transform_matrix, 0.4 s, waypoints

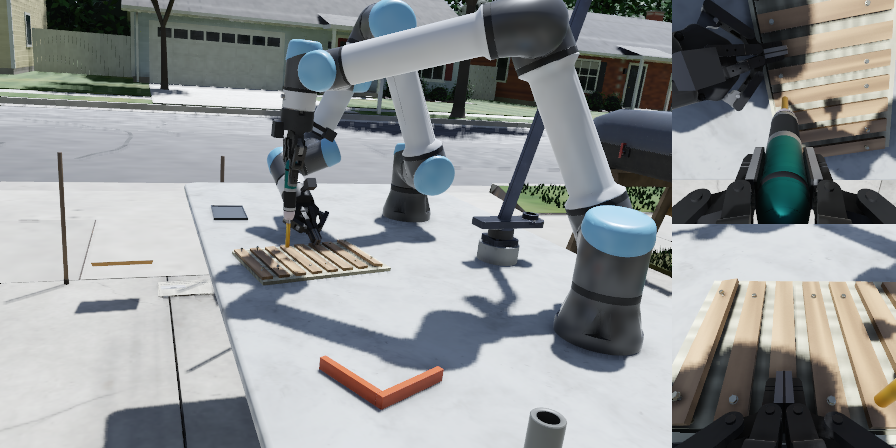R 450 -119 37, -15 84 -52, 98 18 0, 0. L 522 -98 193, 5 0 -100, 0 100 0, 29. Camera 846 1185 443, -31 -91 -26, -95 31 7
right matrix: -0.093 0.984 -0.149 0.450 0.512 0.175 0.841 -0.119 0.854 0.002 -0.521 0.037; gripper: 0.000
left matrix: -0.999 0.000 0.048 0.522 0.000 1.000 -0.002 -0.098 -0.048 -0.002 -0.999 0.193; gripper: 0.029

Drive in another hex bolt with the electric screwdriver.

right matrix: -0.092 0.983 -0.156 0.449 0.518 0.181 0.836 -0.119 0.851 -0.004 -0.526 0.031
left matrix: -0.999 0.000 0.045 0.521 0.000 1.000 -0.005 -0.098 -0.045 -0.005 -0.999 0.199; gripper: 0.020
